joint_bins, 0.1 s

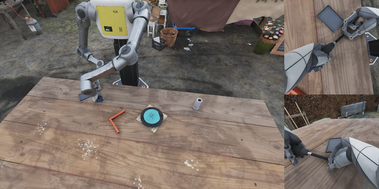R joints 2 26 -60 109 -41 -80 146, 483 -126 10, 61 35 -71, 49 -87 -1, 0, tips 19 45 122, 20 56 123, 7 48 68, -12 46 60. L joints 73 11 -86 62 93 -83 2, 563 -2 48, -50 60 -63, -17 64 75, 0, tips 25 -81 122, 25 -82 98, 5 -51 83, -12 -38 77. Torso joints 769. Base. Camera 1152 409 870, -62 -12 -78, -16 99 -2

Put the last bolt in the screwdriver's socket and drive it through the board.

128 128 128 128 128 128 128 0 128 128 128 128 128 128 128 128 128 128 128 128 128 128 128 129 127 128 129 0 128 128 128 128 128 128 128 128 128 128 128 128 128 128 128 128
